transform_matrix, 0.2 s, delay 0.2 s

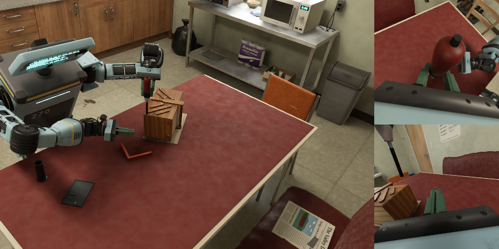R 512 193 208, 68 73 -10, 73 -68 0, 2. L 501 299 376, 41 -48 -78, -75 -67 1, 33. Base. Camera 1482 -586 1174, -51 63 -59, 73 68 8
right matrix: 0.067 0.730 0.681 0.512 0.078 -0.684 0.726 0.193 0.995 0.004 -0.103 0.208; gripper: 0.002
left matrix: 0.523 -0.745 0.413 0.501 -0.573 -0.666 -0.477 0.299 0.630 0.013 -0.776 0.376; gripper: 0.033
base: 0.000 0.000 0.000

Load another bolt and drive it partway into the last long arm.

right matrix: 0.067 0.730 0.680 0.511 0.078 -0.684 0.726 0.193 0.995 0.004 -0.103 0.207; gripper: 0.000
left matrix: 0.505 -0.699 0.507 0.520 -0.495 -0.715 -0.494 0.217 0.708 -0.002 -0.707 0.378; gripper: 0.023
